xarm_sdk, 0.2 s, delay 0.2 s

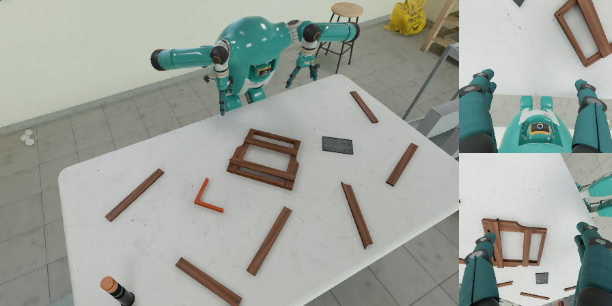R 376 -335 234, 2 9 -100, -80 60 4, 126, tips 0 -75 146, 12 74 147, -12 74 147. L 438 34 260, 0 0 -100, 0 -100 0, 126, tips 0 75 145, 12 -74 147, -12 -74 147. Base. Camera 1285 -761 1065, -58 28 -77, 45 89 -1
right.set_servo_cartesian([376.1, -334.5, 234.2, 178.0, 4.7, -127.4])
right.set_gripper_position(850)
right.move_thumb(0.0, -74.9, 145.6)
right.move_index(11.5, 73.7, 146.7)
right.move_middle(-11.5, 73.6, 146.7)
left.set_servo_cartesian([437.8, 34.4, 259.7, 179.9, 0.0, 0.1])
left.set_gripper_position(850)
left.move_thumb(0.0, 75.1, 145.4)
left.move_index(11.5, -74.1, 146.5)
left.move_middle(-11.5, -74.1, 146.5)
base.move(0.0, 0.0, 0.0)

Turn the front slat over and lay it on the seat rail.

right.set_servo_cartesian([402.5, -329.3, 193.4, 180.4, 5.2, -95.1])
right.move_index(11.5, 73.6, 146.8)
left.set_servo_cartesian([437.9, 34.4, 259.6, 179.9, 0.0, 0.1])
